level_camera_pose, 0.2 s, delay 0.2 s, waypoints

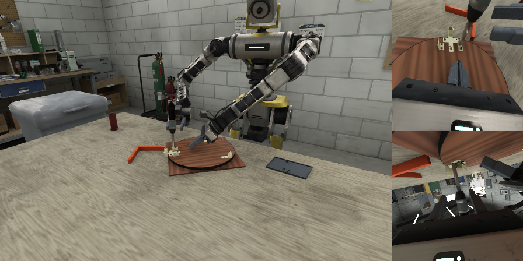R -111 373 982, -17 30 -94, 98 0 -17, 53. L -35 437 923, -78 62 4, 5 1 100, 2. Base. Camera 481, -1 37 93, 100 4 0
R472593496483530406598500483053 L491609481422562504505501600002 B500500500

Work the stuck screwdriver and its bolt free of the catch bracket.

R473599491467529410594499465053 L491609481422563504505501600000
